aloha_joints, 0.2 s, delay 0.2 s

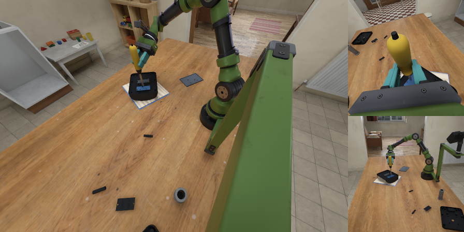R joints 27 29 12 92 22 96 31, 445 44 221, 7 84 -53, 100 -8 -1, 33. Camera 16 436 537, 29 -51 -81, -87 -49 0
[0.472, 0.511, 0.214, 1.613, 0.383, 1.678, 0.539, 0.36]

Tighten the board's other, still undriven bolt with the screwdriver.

[0.382, 0.534, 0.222, 1.584, 0.458, 1.586, 0.621, 0.25]
